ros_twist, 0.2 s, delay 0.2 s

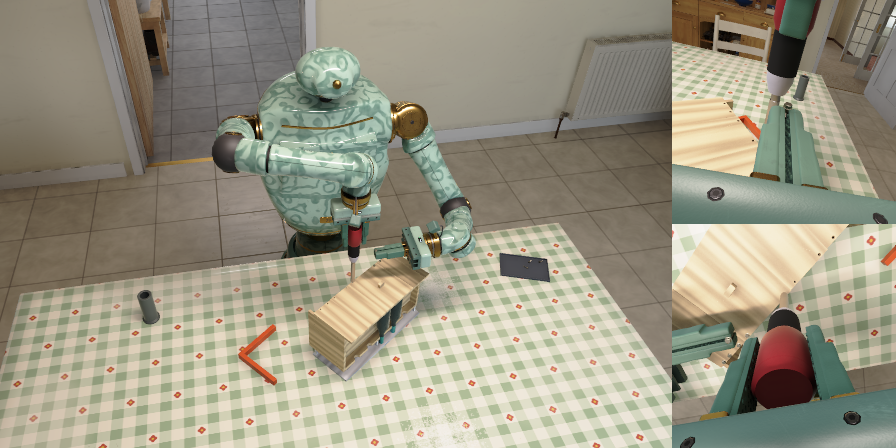R 474 4 333, 1 0 -100, 1 -100 0, 36. L 467 72 267, 0 -100 -6, -100 0 0, 2. Base. Camera 1487 -243 1318, -73 14 -67, 18 98 1

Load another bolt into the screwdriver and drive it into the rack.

right_twist: {linear: {x: 0.000, y: 0.000, z: 0.000}, angular: {x: 0.00, y: 0.00, z: 0.00}}
right_gripper: {position: 0.000}
left_twist: {linear: {x: 0.000, y: 0.000, z: 0.000}, angular: {x: 0.00, y: 0.00, z: 0.00}}
left_gripper: {position: 0.000}
cmd_vel: {linear: {x: 0.000, y: 0.000}, angular: {z: 0.00}}
